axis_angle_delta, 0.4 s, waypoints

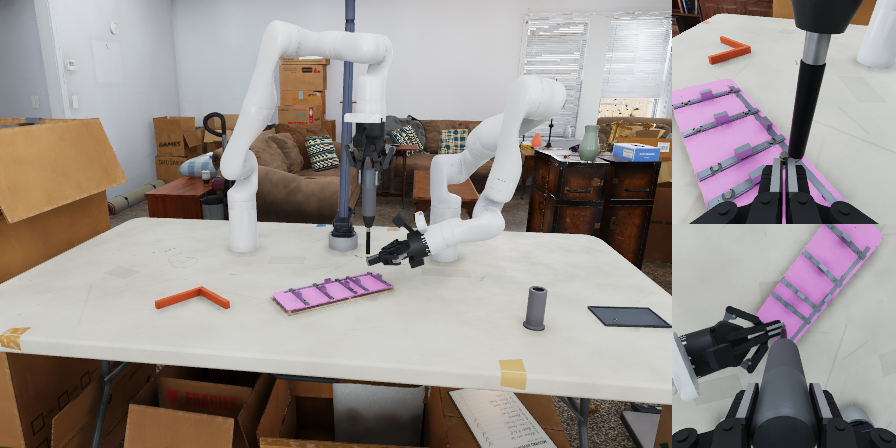R 326 107 310, -1 0 -100, -26 -97 0, 37. L 333 129 82, -2 -92 -39, -100 -1 7, 2. Camera 1583 190 542, -95 -13 -28, -13 99 0

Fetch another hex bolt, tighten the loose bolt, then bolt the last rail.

right position: 0.5 -0.1 -0.1; rotation: 0.00 0.00 1.00 2.4; gripper: 0.0
left position: 0.0 0.0 0.0; rotation: 0.76 0.44 -0.49 0.1; gripper: 0.0
